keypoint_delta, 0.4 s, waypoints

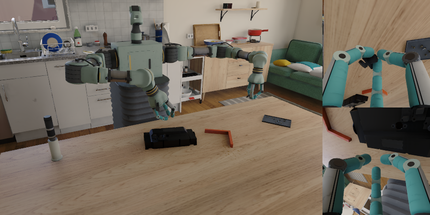R 32 495 1007, 47 86 19, -80 33 51, 19, tips 0 -19 146, 15 9 145, -15 8 146. L 571 534 1342, -9 99 -15, 98 6 -16, 10, tips 0 10 143, 13 -5 143, -13 -5 144. Base. Camera 625, 0 41 91, 100 1 0

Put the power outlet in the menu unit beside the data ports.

R462507509524474513562447532t500506499i495497498m506497498 L429500460448494489468488483t500500500i493501497m507501497 B500500500
